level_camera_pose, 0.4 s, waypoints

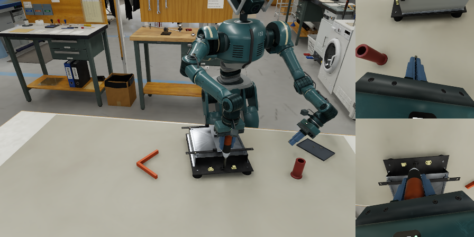R 194 667 847, -2 100 6, -97 0 -24, 34. L 530 747 968, -68 72 -15, 5 26 97, 3. Base. Camera 822, -1 53 85, 100 2 0
R548667462498600506403500476034 L633687492432572485505526597003 B500500500

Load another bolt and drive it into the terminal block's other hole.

R548668462499600506403500476000 L614682487408532477478507597000
